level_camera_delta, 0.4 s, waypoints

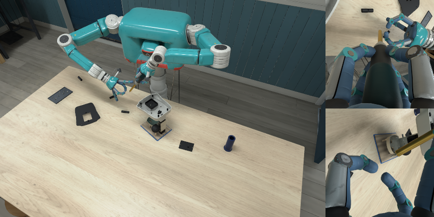R -242 913 975, 78 58 -24, -18 -16 -97, 12, tips 0 -13 111, 93 0 111, 0 12 111, -95 0 109. L -138 787 948, -54 83 14, -67 -33 -67, 23, tips 0 20 122, 17 0 123, 0 -16 123, -18 0 123. Base. Camera 1079, -1 74 67, 100 1 0

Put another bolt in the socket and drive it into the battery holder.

R422514534536528505501t500499500i502500498m500499500r499500499 L534440458465558481485t502478487i469499478m508533475r529499481 B500500500
